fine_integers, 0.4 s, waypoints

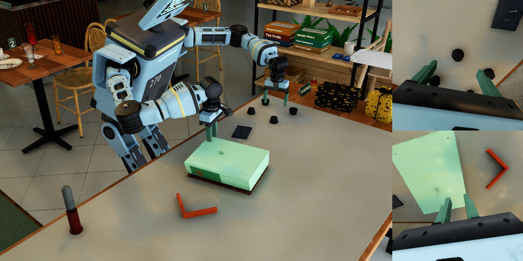R 503 -289 228, 0 0 -100, -4 -100 0, 30. L 583 311 116, 0 0 -100, -100 0 0, 93. Base. Camera 1085 -1531 1060, -40 76 -51, 90 44 -4
50330,-28949,22849,31406,-582,7,2963,58326,31093,11595,22180,-22226,-74,9334,0,0,0

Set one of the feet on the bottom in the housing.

50343,-28946,22835,31407,-580,3,2963,58294,30752,1317,22175,-22231,-88,6234,11,-8,-2
